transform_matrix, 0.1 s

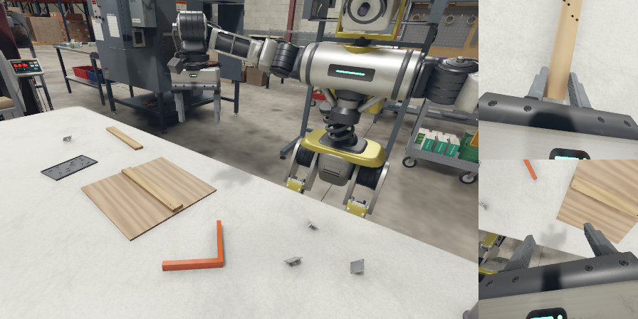R 404 -283 260, 3 8 -100, 47 -88 -5, 84. L 519 408 39, 38 -42 -82, -74 -67 0, 34. Base. Camera 861 148 481, -73 -48 -48, -57 82 4
right matrix: 0.882 0.470 0.031 0.404 0.467 -0.881 0.078 -0.283 0.064 -0.055 -0.996 0.260; gripper: 0.084
left matrix: 0.553 -0.739 0.384 0.519 -0.607 -0.674 -0.422 0.408 0.571 0.001 -0.821 0.039; gripper: 0.034
base: 0.000 0.000 0.000

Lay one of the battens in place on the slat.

right matrix: 0.955 0.284 0.087 0.409 0.261 -0.942 0.210 -0.272 0.142 -0.178 -0.974 0.257; gripper: 0.077
left matrix: 0.575 -0.730 0.370 0.521 -0.586 -0.683 -0.437 0.399 0.571 0.034 -0.820 0.069; gripper: 0.024
